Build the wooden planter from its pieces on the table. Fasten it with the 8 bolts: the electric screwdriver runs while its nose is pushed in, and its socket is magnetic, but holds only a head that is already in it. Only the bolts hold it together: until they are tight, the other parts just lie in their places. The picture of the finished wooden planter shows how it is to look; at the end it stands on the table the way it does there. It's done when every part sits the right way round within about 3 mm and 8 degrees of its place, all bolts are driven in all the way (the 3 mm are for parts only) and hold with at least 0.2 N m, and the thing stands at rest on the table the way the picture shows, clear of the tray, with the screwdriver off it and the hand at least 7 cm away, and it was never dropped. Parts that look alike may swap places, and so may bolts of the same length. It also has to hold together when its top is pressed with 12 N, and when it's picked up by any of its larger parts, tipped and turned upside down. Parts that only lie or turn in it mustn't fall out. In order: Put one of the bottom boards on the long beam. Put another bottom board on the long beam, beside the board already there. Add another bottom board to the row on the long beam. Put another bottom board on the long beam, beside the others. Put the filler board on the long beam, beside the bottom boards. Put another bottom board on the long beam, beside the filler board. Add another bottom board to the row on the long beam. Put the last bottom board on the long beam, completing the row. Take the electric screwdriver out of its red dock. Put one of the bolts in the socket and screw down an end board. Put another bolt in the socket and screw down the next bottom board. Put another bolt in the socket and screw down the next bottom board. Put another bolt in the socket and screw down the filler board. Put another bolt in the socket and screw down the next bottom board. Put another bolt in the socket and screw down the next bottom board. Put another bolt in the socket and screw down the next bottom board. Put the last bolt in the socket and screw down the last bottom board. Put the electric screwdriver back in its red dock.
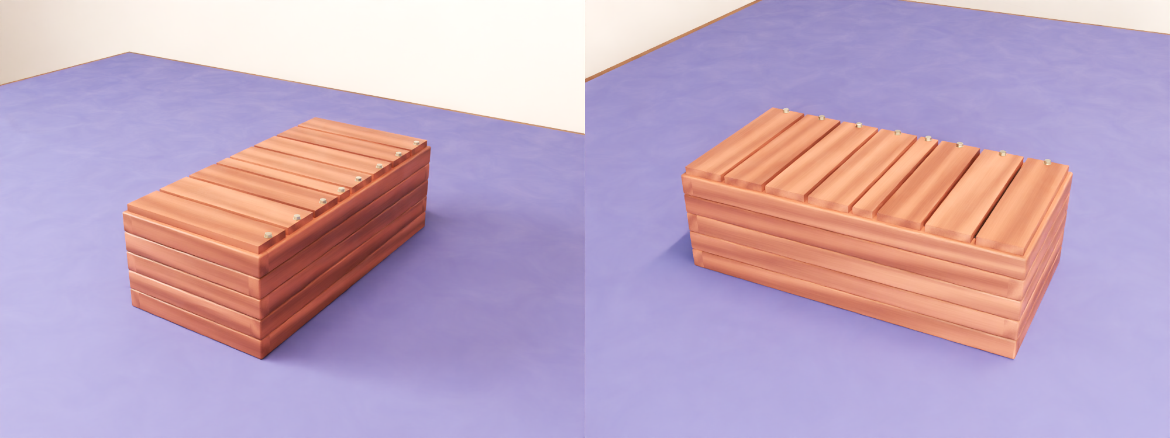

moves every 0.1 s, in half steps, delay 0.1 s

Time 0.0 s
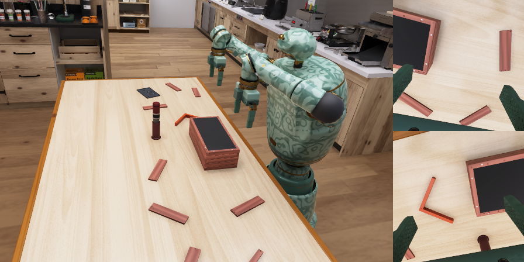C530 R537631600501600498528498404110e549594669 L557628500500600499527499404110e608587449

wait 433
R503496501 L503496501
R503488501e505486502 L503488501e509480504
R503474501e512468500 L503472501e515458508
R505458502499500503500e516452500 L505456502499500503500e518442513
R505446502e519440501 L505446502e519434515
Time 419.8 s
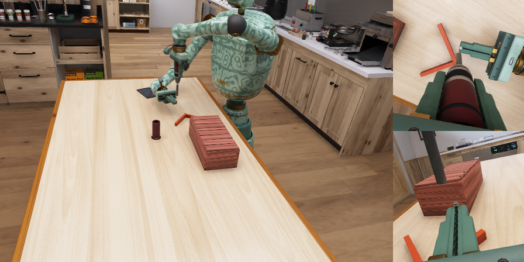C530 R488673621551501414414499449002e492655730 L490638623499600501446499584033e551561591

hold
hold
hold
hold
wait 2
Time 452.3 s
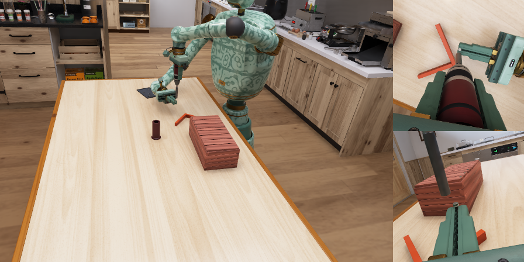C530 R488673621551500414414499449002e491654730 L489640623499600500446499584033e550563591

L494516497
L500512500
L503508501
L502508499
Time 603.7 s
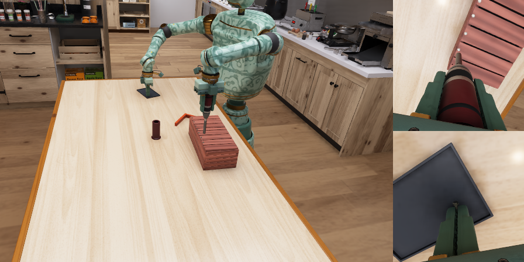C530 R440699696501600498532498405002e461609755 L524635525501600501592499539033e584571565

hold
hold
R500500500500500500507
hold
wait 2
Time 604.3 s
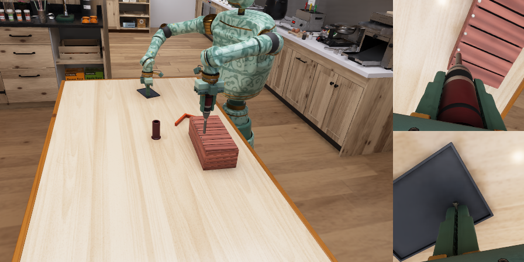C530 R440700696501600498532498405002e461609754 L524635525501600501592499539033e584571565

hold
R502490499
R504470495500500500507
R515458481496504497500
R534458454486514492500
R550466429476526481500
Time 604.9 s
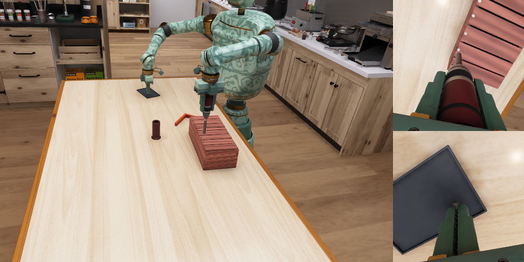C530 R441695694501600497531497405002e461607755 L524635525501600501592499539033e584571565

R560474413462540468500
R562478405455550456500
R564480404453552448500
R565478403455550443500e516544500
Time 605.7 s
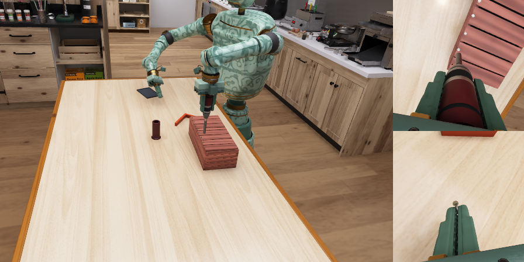C530 R467684655539568437453456423002e466621753 L524635525501600501592499539033e584571565

R559472408469528421500
R560472410470522421500
R558472414475516425500
R550476425480510438500
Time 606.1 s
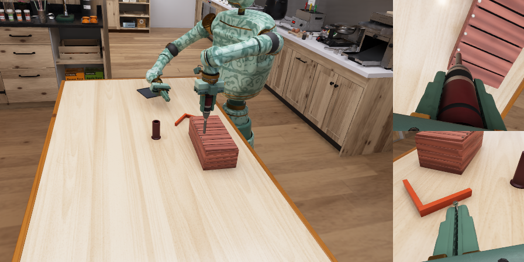C530 R480677635551525418420479444002e475638743 L524635525501600501592499539033e584571565

R539484442486504462500
R526490463493502483500
R512494484
hold
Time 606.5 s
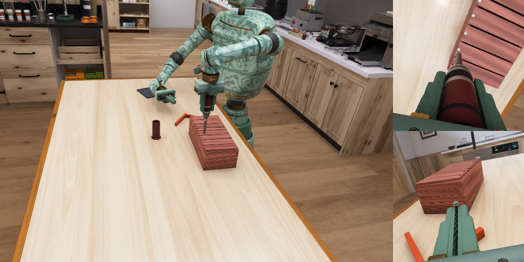C530 R488673622551500414414499449002e482647732 L524635525501600501592499539033e584571565

R501500502
hold
hold
hold
L497496515500498500500
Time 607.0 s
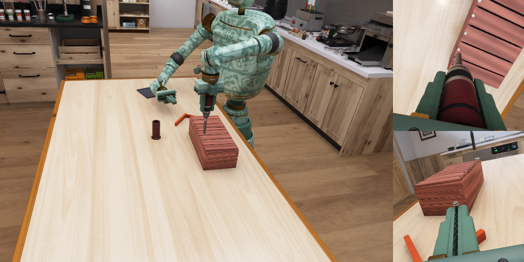C530 R488673621551500414414499449002e483647731 L524635525501600501592499539033e584571565

L488496536500494500500
L479496562500482500500
L473496583500468500500
L469496594500454500500
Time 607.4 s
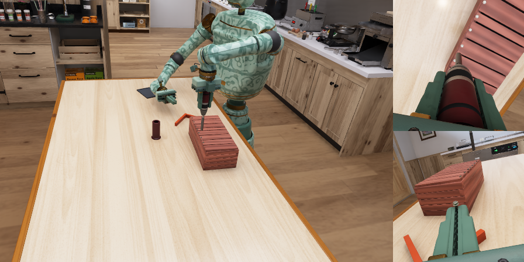C530 R488673621551500414414499449002e483647731 L520635534501600500588499547033e586569565

L465496599502446499500
L463496600503444501500
L463494600501442502500
L466494601500442500500
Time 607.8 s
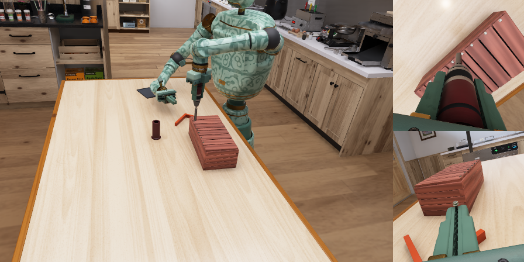C530 R488673621551500414414499449002e483647731 L513634554500600501563499577033e585567566

L466494601500442500500
L465496599500442500500
L463498600500442500500
L466498601501442502500
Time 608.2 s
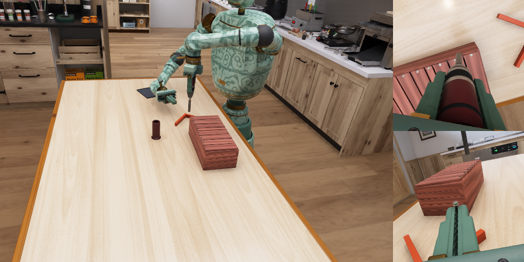C530 R488673621551500414414499449002e483647731 L506634575500600501526499597033e578565569

L466498601501442502500
L467498598502442499500
L463496600502440499500
L463496600501442502500
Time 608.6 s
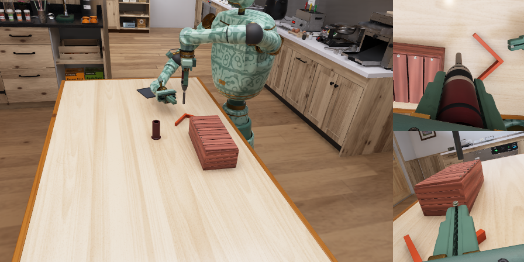C530 R488673621551500414414499449002e483647731 L499634596500600501483499599033e568565574

L465496599500444500500
L468500592500456500500
L472506586500472500500
L479516562501486502500
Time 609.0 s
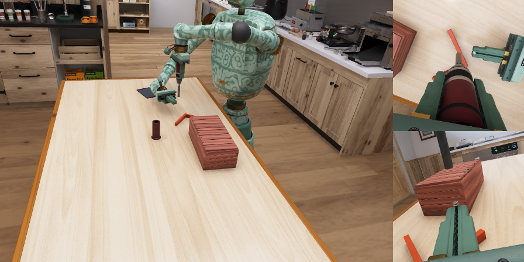C530 R488673622551500414414499449002e483647731 L491635618500600501448499586033e554566586

L489526534
L498522513
L501510502
hold
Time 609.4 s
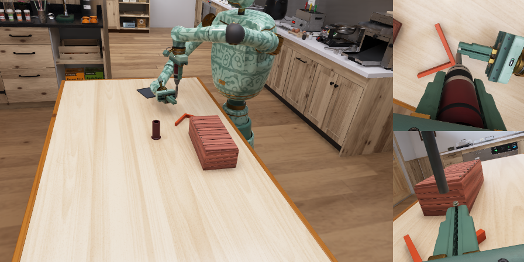C530 R488673621551500414414499449002e483647731 L489639623499600502446498584033e551569588

hold
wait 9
L498500501
L492510498
L488518495
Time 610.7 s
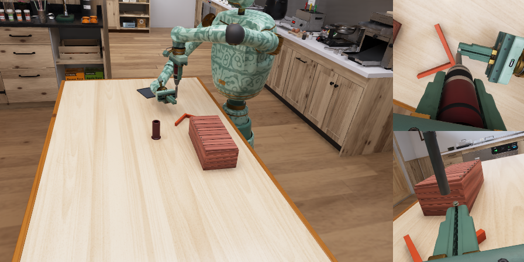C530 R488673621551500414414499449002e483647731 L489640623499600502447498585033e551570588

L493518495
L497514499
L500508500
L502508499
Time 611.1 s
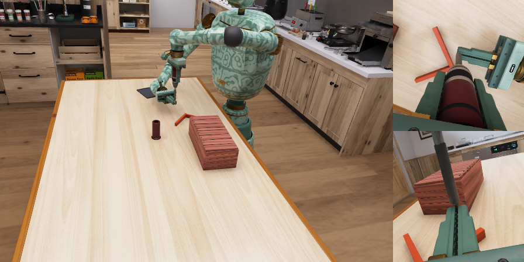C530 R488674622551501414414499449002e483647731 L487643622499600502447498585033e549572588

L504510498
hold
L504506500
L502504504
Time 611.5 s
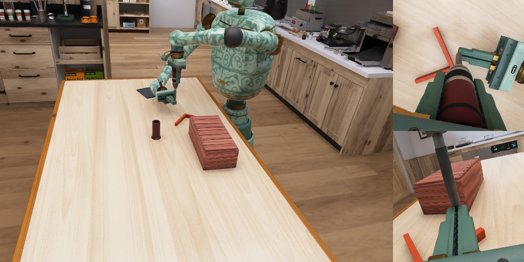C530 R488674622551501414414499449002e483647731 L488644622499600501447498585033e549573588

hold
R502494499 L500504504
L499504503
hold
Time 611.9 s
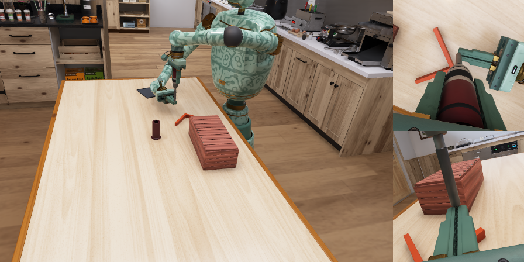C530 R488674622551501414414499449002e483647731 L488644622499600501447499584033e549572589

L500506500
L500506500
L502504499
L503504501
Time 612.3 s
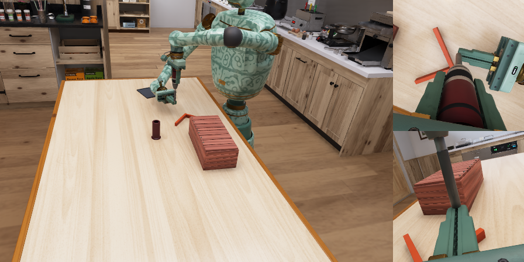C530 R488674622551501414414499449002e483647731 L487645622500600501446499584033e549573589

L503506501
L504506503
hold
hold
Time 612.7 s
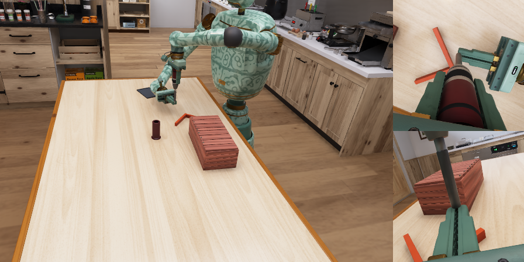C530 R488674622551501414414499449003e483647731 L488645622499600501447499584033e549573588

R500494500499500498507 L501504502
R501496502 L501504502
R502496499 L503500501
L503498501
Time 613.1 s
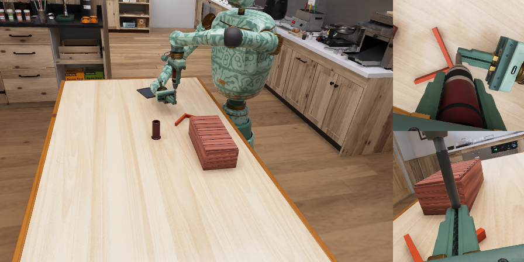C530 R488674622551501414414499449003e483647731 L488645622499600502446498584033e549573588

hold
R501496502
hold
hold
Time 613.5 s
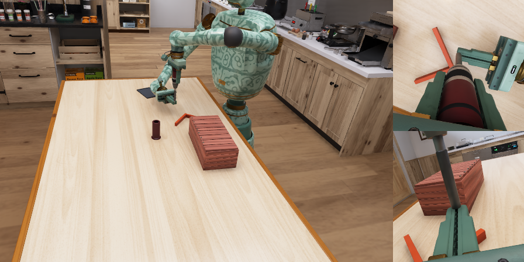C530 R488673621551501414414499449002e483647731 L488644622499600502447498585033e549573588

hold
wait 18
R500498500498500501516
hold
hold
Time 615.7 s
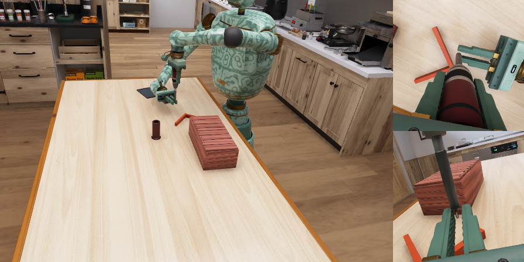C530 R488673621551500414414499449018e483647731 L488645622499600502447498585033e549573588

hold
L501494502
L500488500
R498498505 L502478499
R491496521 L506466490
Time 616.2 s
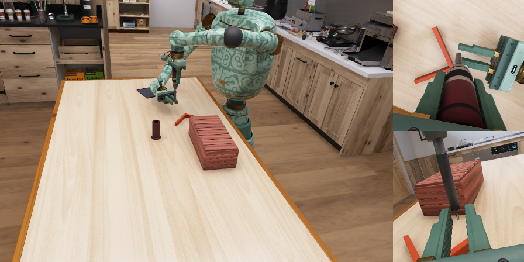C530 R488673621551500414414499449018e483647731 L488644622499600501447498585033e549573588

R478492539 L511458478
R467480557 L519466451500498500500
R458468569 L530476425500494500500
R456460570 L536488407500490500500
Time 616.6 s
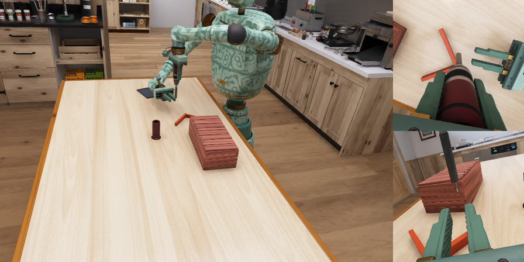C530 R483671629551500414414499449018e481645738 L490637617499600501446498584033e553568585

R459458563 L539494404500488500500
R469464551 L540496403499488498500
R480476534 L539494404499488498500
R491488516 L539494401500486500500
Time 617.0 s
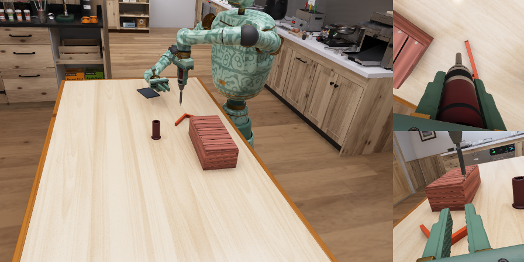C530 R475663642551501414414499449018e477640750 L497636596499600502440498580033e565568575

L539496401498486501500
L539498401498486501500
L539496404499486498500
L540494406499486498500
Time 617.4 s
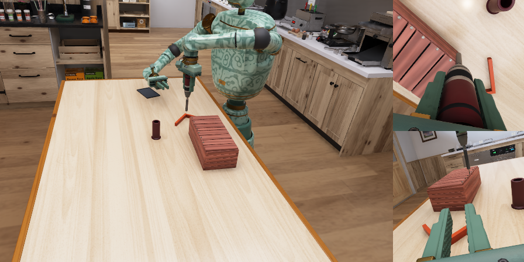C530 R474662644551500414414499449018e477639751 L506636575498600501432498573033e577568569

L539494404500486500500
L538496402500486500500
L539498401498486501500
L536496403497486499500
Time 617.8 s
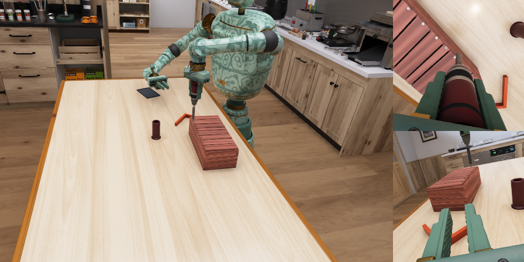C530 R474662644551500414414499449018e477639751 L514635554499600502425498566033e584570566

L538496402497486499500
R501498502 L538494402500488500500
L537496405498488501500
L536500412497490499500
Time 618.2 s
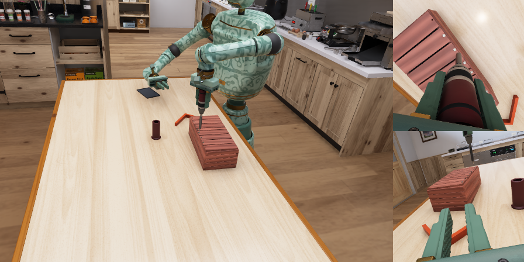C530 R474662644551500414414499449018e477639751 L522635533499600501419498558033e586572565

L531508424
L518518449
L507524476
L501514493
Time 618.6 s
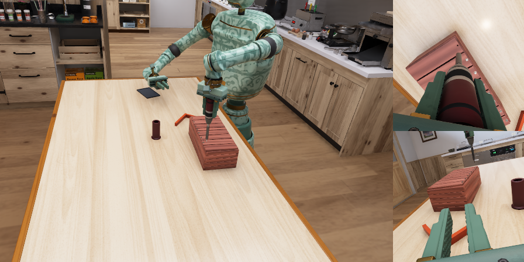C530 R474662644551500414414499449018e477639751 L528638517499600501416499554033e582577565

hold
hold
hold
hold
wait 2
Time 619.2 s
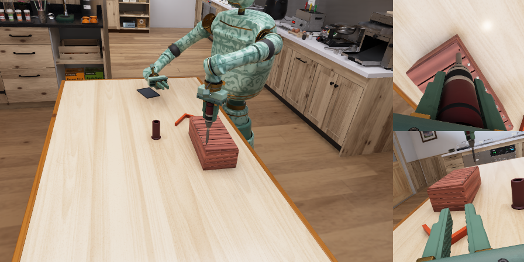C530 R474662644551500414414499449018e477639751 L528640516499600500416499554033e581578565

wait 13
L500498500
L498500496
L497502495
L497504499
L500506500
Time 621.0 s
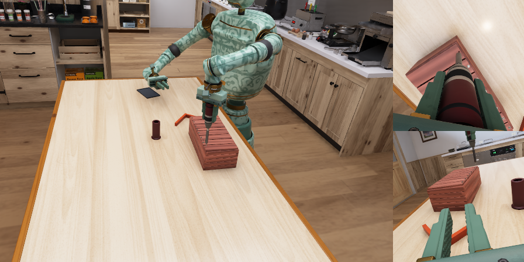C530 R474662644551500414414499449018e477639751 L527641515499600500416499554033e579579566

L501506502
L500506500
L500506500
L501504502
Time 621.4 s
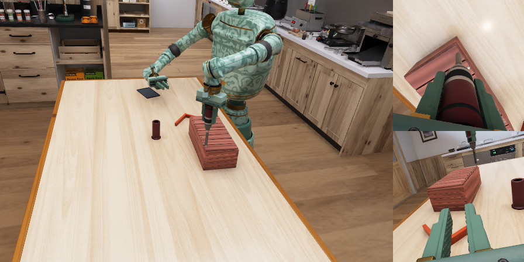C530 R474662644551500414414499449018e477639751 L527643515499600500416499554033e579581566

L501502502
L503504501
hold
hold
L501502502
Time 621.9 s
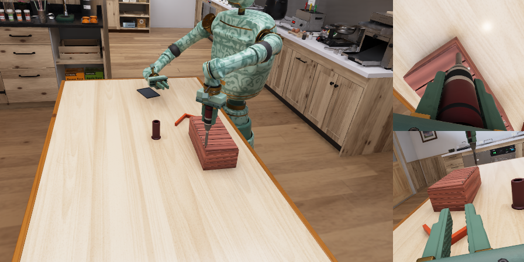C530 R474662644551500414414499449018e477639751 L527643515499600500416499554033e579581566

hold
hold
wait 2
L505502504
L506500506
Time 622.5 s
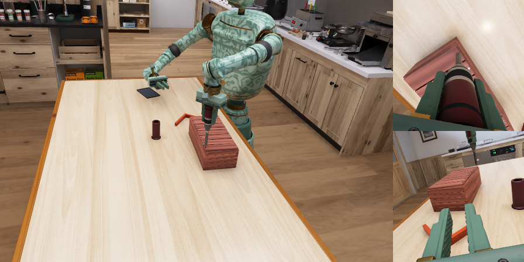C530 R474662644551500414414499449018e477639751 L527643515499600500416499554033e579581566

L506500506
L500500504
L495500503
L494500501
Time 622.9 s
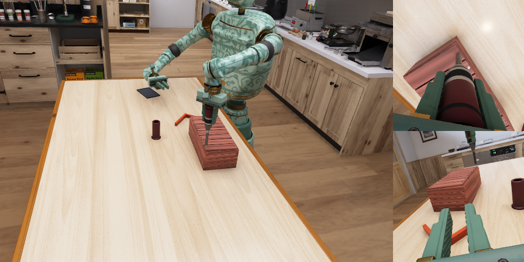C530 R474662644551500414414499449018e477639751 L527643516499600500416499554033e580580565

L495496496
L498496496
L502498499
L504498500
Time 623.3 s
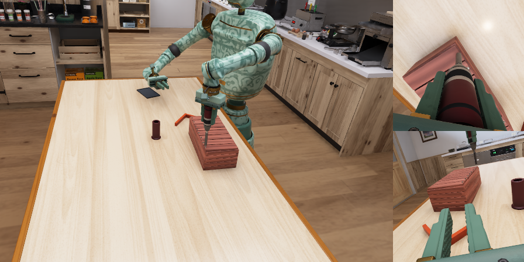C530 R474662644551500414414499449018e477639751 L527644515500600500416499554033e578581566

hold
L503496501
hold
hold
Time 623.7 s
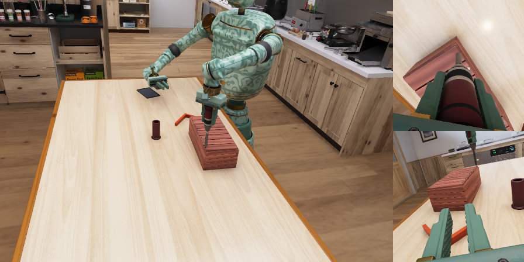C530 R474662644551500414414499449018e477639751 L527644515499600500416499554033e579581566

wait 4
L503500501
L503504501
L501508502
L501510502
L501508502
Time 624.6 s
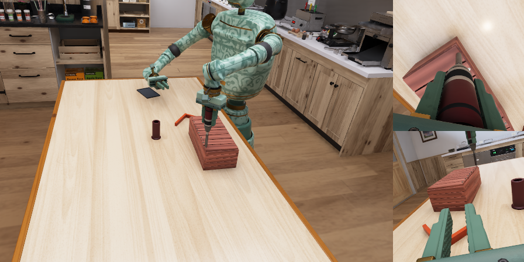C530 R474662644551500414414499449018e477639751 L528645515499600501416499554033e579582565

L500508500
L500508500
L500508500
hold
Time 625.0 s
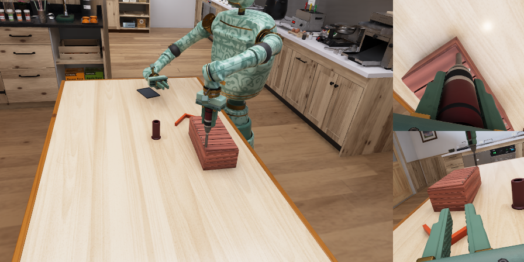C530 R474662644551500414414499449018e477639751 L527646515499600500416499554033e579582566

hold
L502508499
hold
hold
